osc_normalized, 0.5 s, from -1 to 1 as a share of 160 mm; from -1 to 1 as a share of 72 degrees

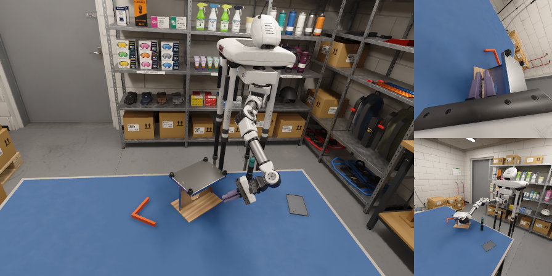R 883 -323 945, -5 -87 -50, -42 -43 80, 5. Base. Camera 1639 -561 1700, -85 15 -50, 14 99 7

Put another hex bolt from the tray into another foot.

[-0.006, -0.604, 0.247, -0.226, -0.469, -0.159, 0.99, 0.000, 0.000, 0.000]
